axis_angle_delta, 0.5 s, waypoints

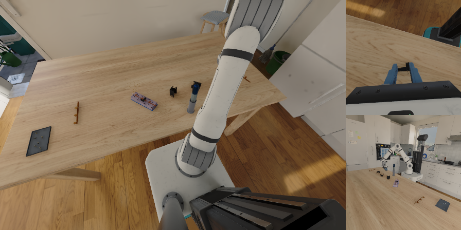R 330 -366 807, -44 -13 -89, -34 94 3, 29. Base. Camera -13 126 1397, 48 -18 -86, -35 -94 0

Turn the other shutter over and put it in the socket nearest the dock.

position: 1.4 3.4 0.3; rotation: 0.38 -0.92 0.06 31.4; gripper: 2.6
base: 0.0 0.0 0.0
